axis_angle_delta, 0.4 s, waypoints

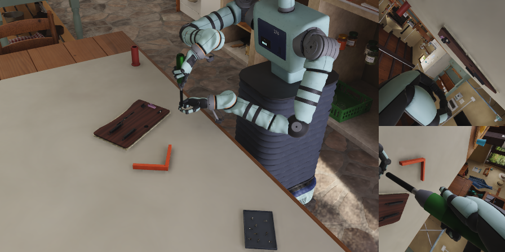R 595 4 277, 62 -62 -49, 61 77 -20, 0, tips 54 81 66, 18 34 76, 4 23 61. L 570 30 112, 98 19 -7, -20 98 -5, 0, tips 14 -33 90, 16 -43 91, 6 -37 59. Base. Camera 1173 1195 1003, -39 -70 -59, -88 48 0

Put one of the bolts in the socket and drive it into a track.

right position: 0.1 0.1 -0.8; rotation: 0.71 0.70 0.09 0.2; thumb: 0.0 -0.1 0.2; index: 0.0 -0.2 -0.6; middle: -0.1 0.2 -0.9
left position: 0.0 0.0 0.0; thumb: 0.0 0.0 0.0; index: 0.0 0.0 0.0; middle: 0.0 0.0 0.0
